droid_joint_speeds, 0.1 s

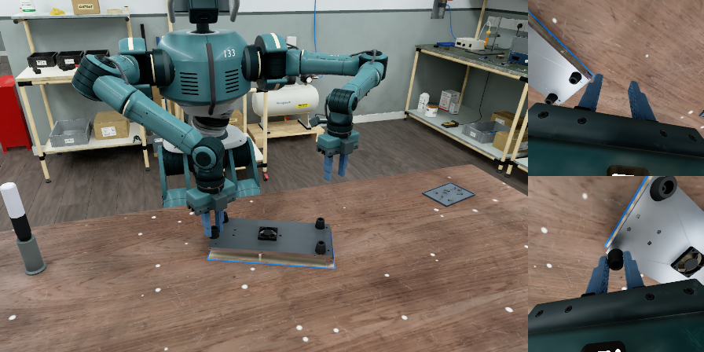R joints 102 14 -126 83 -73 60 -143, 495 -71 85, 0 0 -100, -39 92 0, 23. L joints 92 64 -98 112 -91 84 -117, 419 290 152, 0 0 -100, -26 97 0, 41. Torso joints 375. Base. Camera 1296 -184 656, -85 26 -47, 29 96 1

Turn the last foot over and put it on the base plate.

[-0.07, -0.05, -0.01, -0.07, -0.03, -0.03, 0.01, 1.00, 0.00, 0.00, 0.00, 0.00, 0.00, 0.00, 0.00, 0.63, 0.000, 0.000, 0.000, 0.00]
